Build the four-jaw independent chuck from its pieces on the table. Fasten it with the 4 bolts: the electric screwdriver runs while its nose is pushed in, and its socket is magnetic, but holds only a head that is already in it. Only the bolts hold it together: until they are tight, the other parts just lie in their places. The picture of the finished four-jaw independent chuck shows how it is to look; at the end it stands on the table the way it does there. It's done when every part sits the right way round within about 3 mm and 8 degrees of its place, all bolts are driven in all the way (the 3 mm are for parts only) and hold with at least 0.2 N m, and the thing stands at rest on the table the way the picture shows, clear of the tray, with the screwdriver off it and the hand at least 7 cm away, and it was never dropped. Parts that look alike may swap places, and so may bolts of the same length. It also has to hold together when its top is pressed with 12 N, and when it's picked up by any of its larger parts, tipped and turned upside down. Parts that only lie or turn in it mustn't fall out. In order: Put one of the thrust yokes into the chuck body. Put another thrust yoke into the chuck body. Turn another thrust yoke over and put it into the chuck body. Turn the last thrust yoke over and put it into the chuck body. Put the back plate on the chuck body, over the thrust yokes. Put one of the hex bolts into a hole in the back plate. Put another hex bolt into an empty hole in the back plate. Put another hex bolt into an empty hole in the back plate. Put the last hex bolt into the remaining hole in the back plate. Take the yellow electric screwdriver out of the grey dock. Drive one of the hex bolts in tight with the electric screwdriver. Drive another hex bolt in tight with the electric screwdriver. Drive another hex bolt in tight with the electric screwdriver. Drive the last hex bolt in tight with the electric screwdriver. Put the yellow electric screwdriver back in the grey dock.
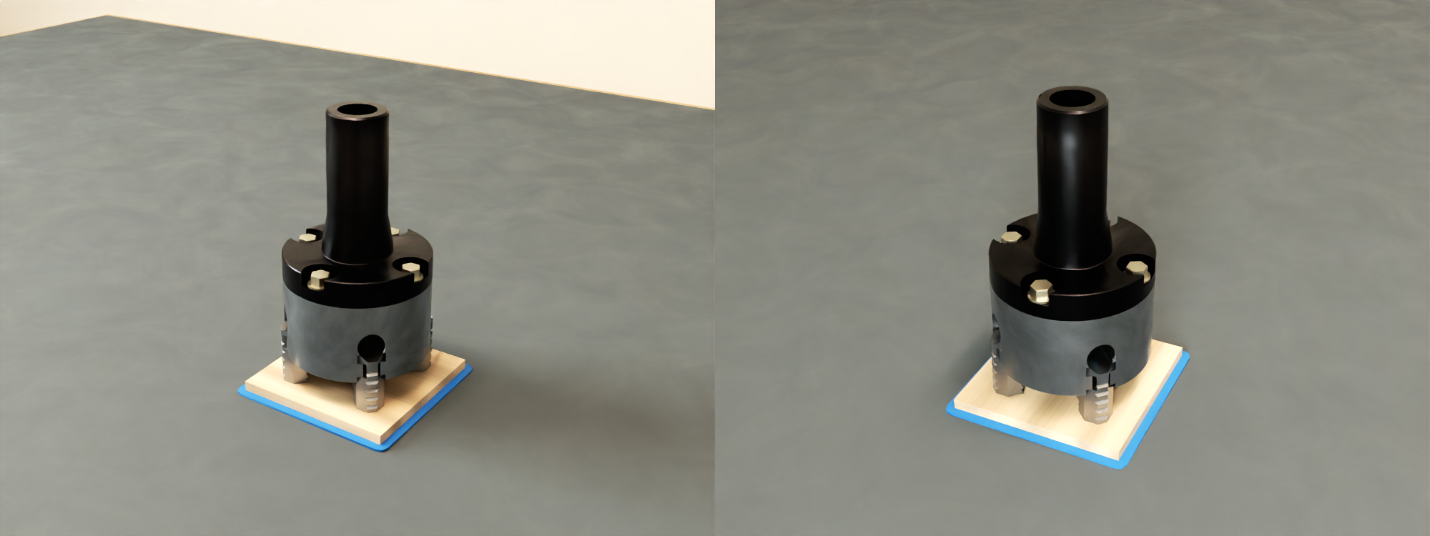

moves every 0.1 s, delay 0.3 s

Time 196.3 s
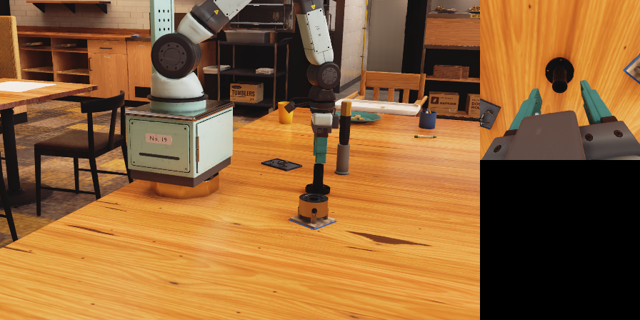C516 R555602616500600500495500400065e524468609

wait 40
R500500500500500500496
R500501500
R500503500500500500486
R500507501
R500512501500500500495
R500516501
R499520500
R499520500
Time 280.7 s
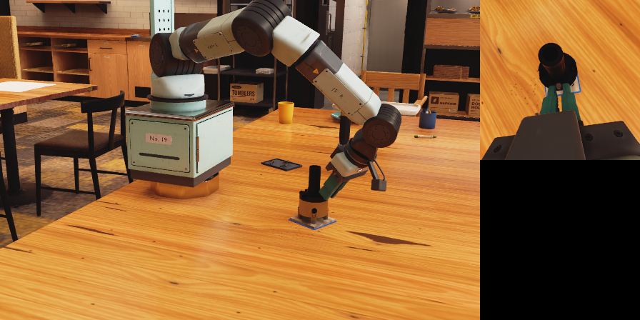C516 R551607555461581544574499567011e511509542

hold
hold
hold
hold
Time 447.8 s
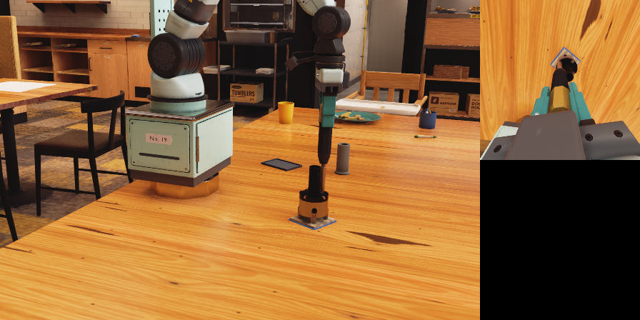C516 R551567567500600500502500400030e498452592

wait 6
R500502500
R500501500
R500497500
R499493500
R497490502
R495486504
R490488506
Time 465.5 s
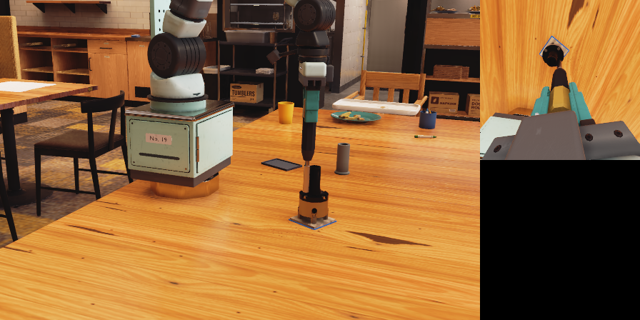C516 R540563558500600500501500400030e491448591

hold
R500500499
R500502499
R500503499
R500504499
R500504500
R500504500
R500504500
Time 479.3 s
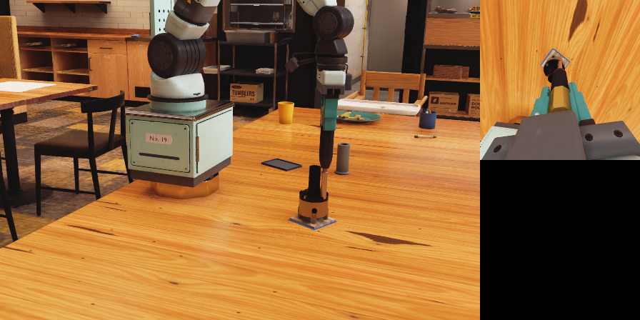C516 R550567557500600500501500400030e498453586

R506482494
R509481497
R511481503500501500500
R512481515500503499500
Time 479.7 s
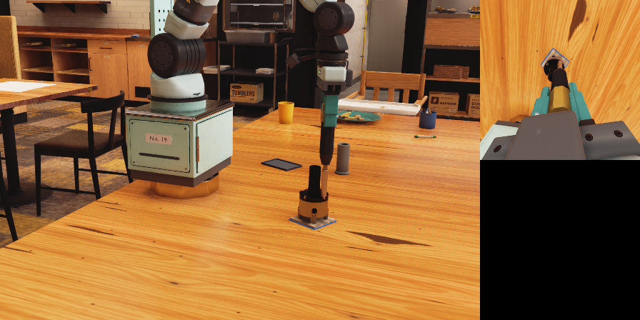C516 R551563556500600500501500400030e497452587

R513481528500505499500
R513482539500506500500
R512483545500506500500
R511485549500506500500
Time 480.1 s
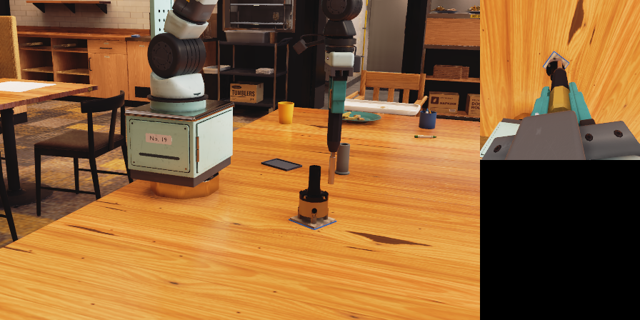C516 R556555560501600500498500400030e495450592

R510486552500507500500
R510488551500507500500
R512490552500507500500
R513493551500507500500
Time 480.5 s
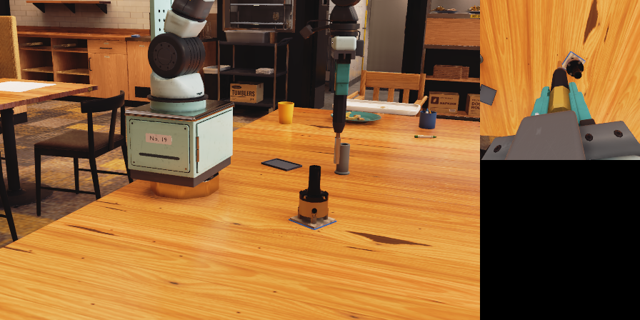C516 R561548580501600500489500401030e493447601

R513495551500506500500
R513495552501506500500
R512495553501507500500
R512497552500507500500
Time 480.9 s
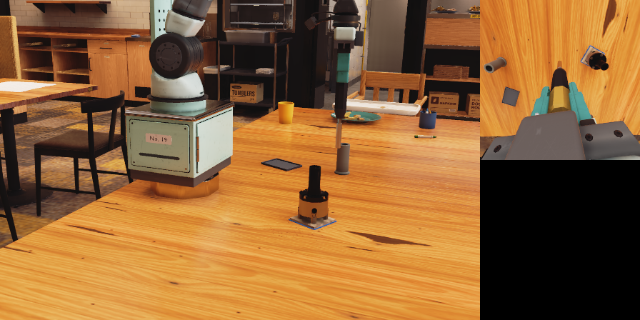C516 R566545602500600499478500402030e495447608

R514499552500507500500
R513500549500507500500
R513502550500507500500
R513504550500507499500
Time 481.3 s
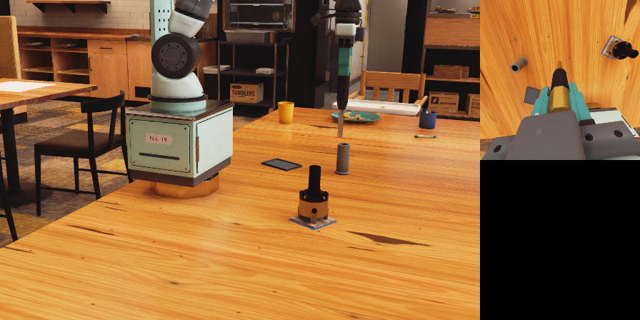C516 R571543625500600500468500405030e500449616

R512507551501507499500
R511509547501506500500
R510511539500505500500
R508515529500504500500
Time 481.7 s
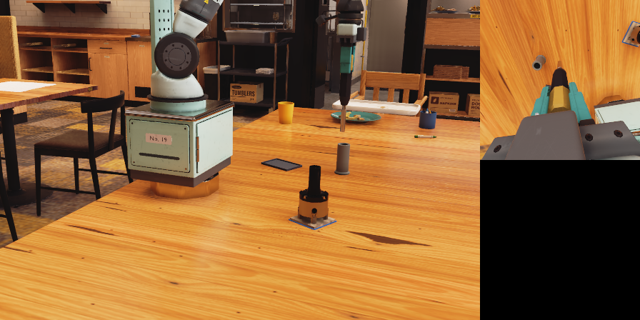C516 R577545648500600499458500409030e507454625

R505518516
R502519507
R500519502
R500519500
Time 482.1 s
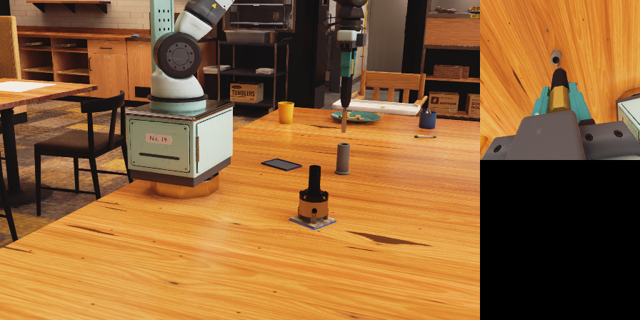C516 R580551663500600500452500412030e513460632

R500519500
R501519500
R501520499
R500520499
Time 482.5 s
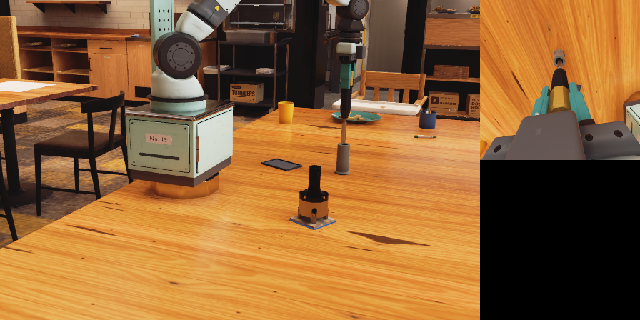C516 R580560664500600500452500412030e517463633

R500519500
R500519501
R499519501
R499518500
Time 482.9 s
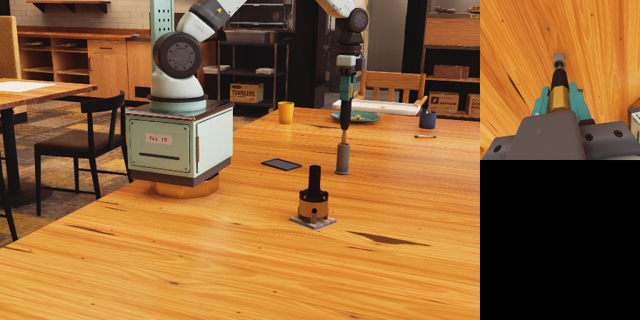C516 R581571664500600500452500412030e520466634

R500515500
R500511500
R500507500
R500503499
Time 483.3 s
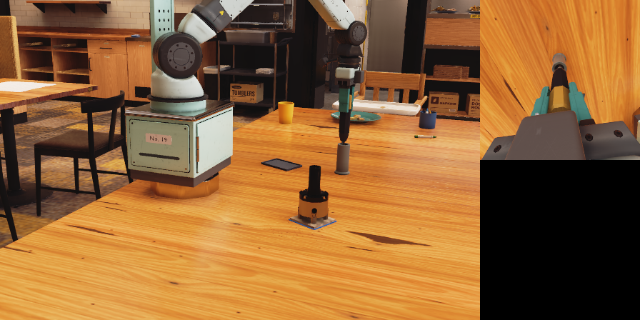C516 R581579664500600500452500412030e523470636

R500501500
hold
hold
hold
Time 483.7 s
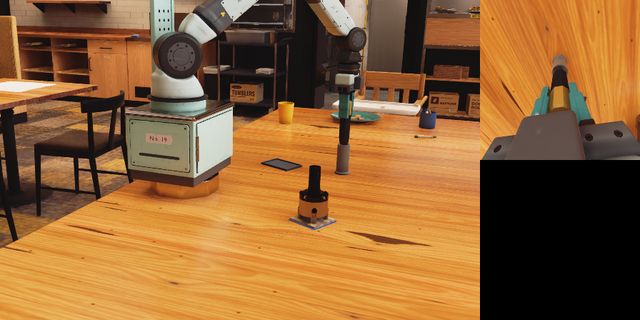C516 R581581664501600500452500412030e524471636

hold
R499500500500501500516
hold
hold
hold
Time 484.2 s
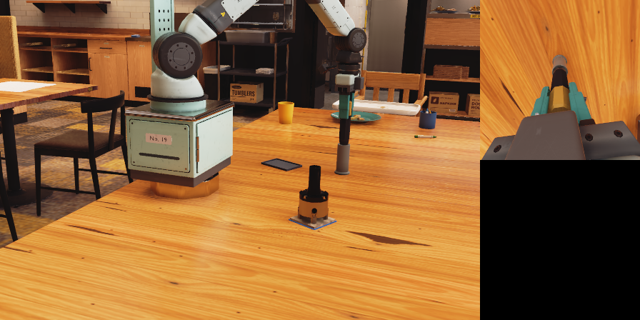C516 R581581664501600500451500413033e524471636

R501498500
R500495500
R500489500500500500505
R500481500
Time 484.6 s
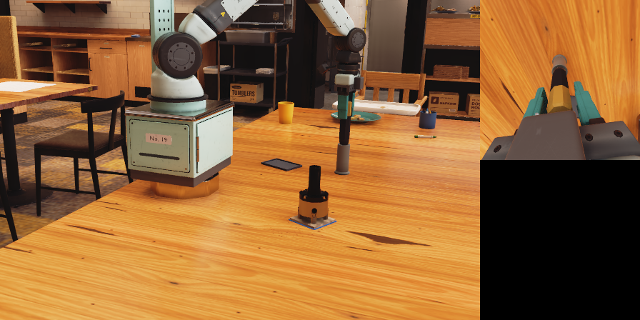C516 R581581664501600500451500413046e524471636

R501475499500500500509
R501471498
R501470499500500500504
R501473500
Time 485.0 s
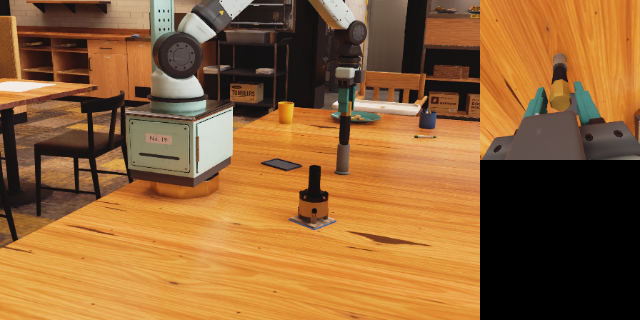C516 R581573664501600500451500413055e521467635

R500480500
R500487500
R500493500
hold
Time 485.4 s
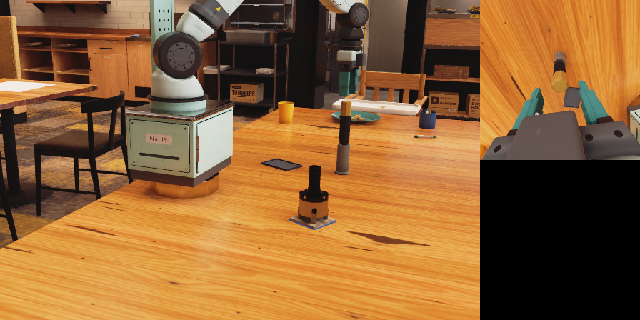C516 R581562664501600500451500413059e517463633

R500499500500500500504
R500500500
hold
hold
R500500500500500500497
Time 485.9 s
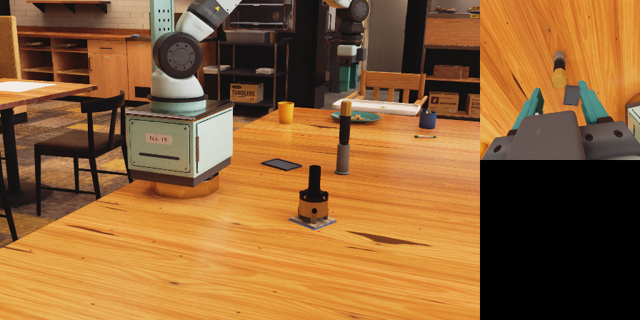C516 R581560664501600500451500413059e516462633

hold
hold
hold
hold
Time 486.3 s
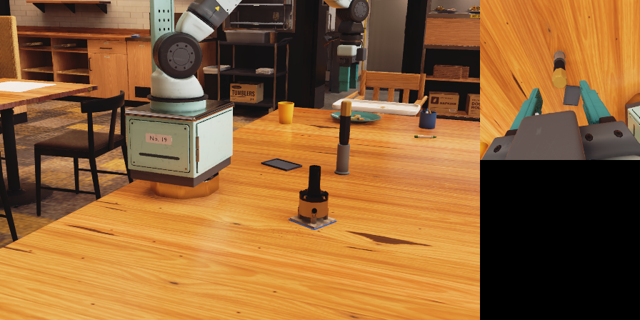C516 R581560664501600500451500413060e516462633

hold
hold
hold
hold
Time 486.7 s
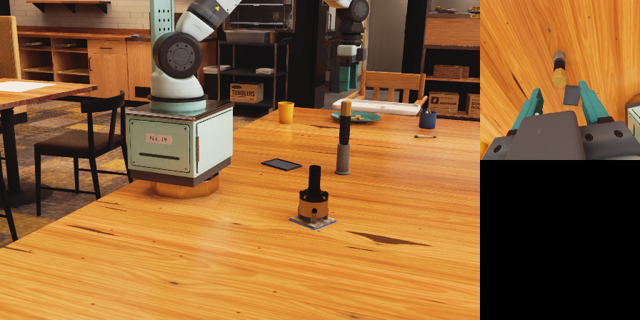C516 R581560664501600500451500413060e516462633

hold
hold
hold
hold
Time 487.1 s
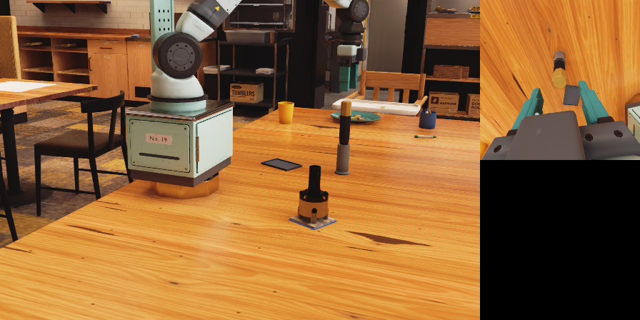C516 R581560664501600500451500413060e516462633

done
